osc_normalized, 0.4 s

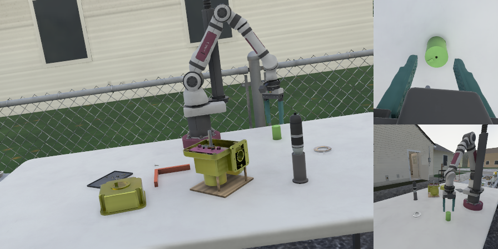R 64 318 841, 0 -1 -100, 72 70 0, 52. Camera 1689 -28 1258, -97 -2 -23, 2 99 -14

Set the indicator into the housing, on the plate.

[-0.008, 0.018, -0.114, 0.017, -0.005, 0.002, -0.29]
